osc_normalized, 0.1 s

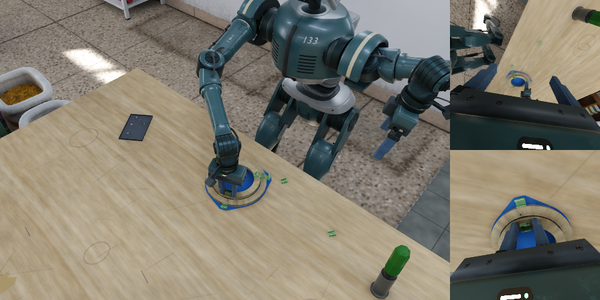R 520 79 796, 0 0 -100, 38 -92 0, 30. L 297 416 1094, 14 -22 -97, 94 33 6, 110. Base. Camera 1043 619 1759, -48 -51 -72, -70 71 -3

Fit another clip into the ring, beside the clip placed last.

[0.000, 0.000, 0.000, 0.000, 0.000, 0.000, 0.45, 0.028, -0.017, -0.085, -0.028, 0.049, 0.125, -1.00, 0.000, 0.000, 0.000]
